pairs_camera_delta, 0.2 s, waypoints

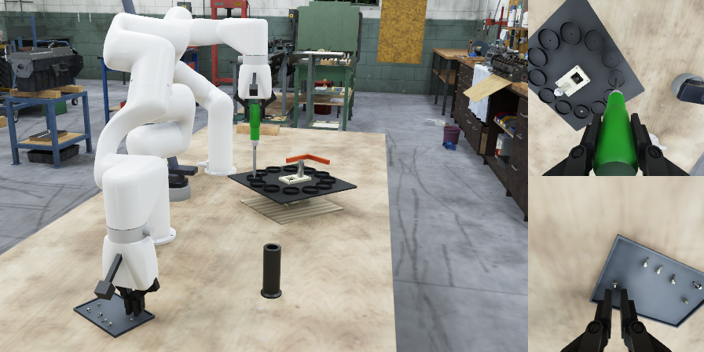R -262 254 1053, -1 94 34, -96 -10 27, 10. L -28 -198 1633, -1 96 28, -100 -2 3, 34. Camera 596, 2 -96 -29

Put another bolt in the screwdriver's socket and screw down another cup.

R: position x=+0 y=+0 z=+0 grip=-1 | L: position x=-1 y=+3 z=+1 grip=-34
